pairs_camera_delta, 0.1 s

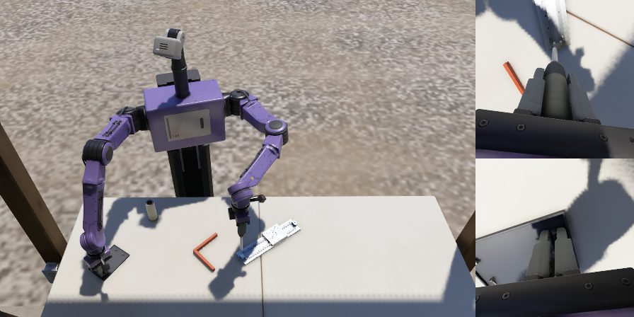R -563 469 1639, -5 77 64, -64 47 -61, 9. L 13 269 1544, 2 72 70, 22 68 -70, 29. Base. Camera 1486, -2 -72 -70

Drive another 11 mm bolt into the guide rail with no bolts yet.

R: position x=+1 y=-3 z=-2 rotation rx=+0.0 ry=+0.0 rz=-0.1 grip=+1 | L: position x=+0 y=-1 z=+0 grip=-29
